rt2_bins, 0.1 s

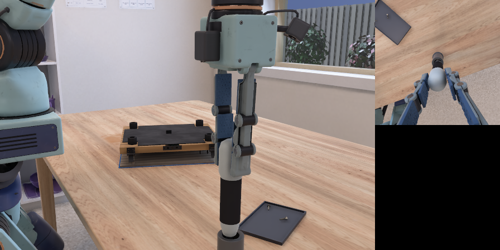R 249 -482 217, 0 2 -100, -13 -99 -2, 35. Base. Camera -43 -867 375, 48 84 -24, 87 -50 -1

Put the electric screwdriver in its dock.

0 128 128 126 128 128 128 255 128 128 128
